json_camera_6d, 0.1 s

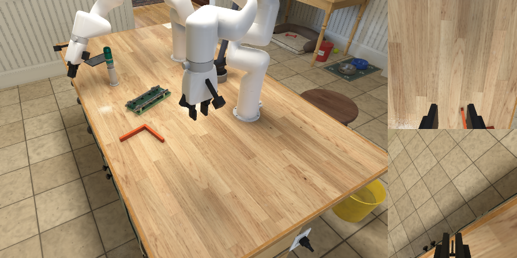R -584 -274 1293, -36 87 32, 8 -32 95, 6. L 15 -60 835, -1 75 66, -83 36 -43, 34. Camera 771, 0 -76 -66
{"right": {"position": [-0.584, -0.274, 1.293], "rotation": [-0.929, -0.367, -0.047, 0.078, -0.318, 0.945], "gripper": 0.006}, "left": {"position": [0.015, -0.060, 0.835], "rotation": [0.558, 0.548, -0.624, -0.830, 0.361, -0.425], "gripper": 0.034}}

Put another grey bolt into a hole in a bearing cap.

{"right": {"position": [-0.554, -0.250, 1.262], "rotation": [-0.946, -0.320, 0.049, 0.147, -0.290, 0.946], "gripper": 0.006}, "left": {"position": [0.015, -0.060, 0.834], "rotation": [0.558, 0.548, -0.623, -0.830, 0.361, -0.425], "gripper": 0.034}}
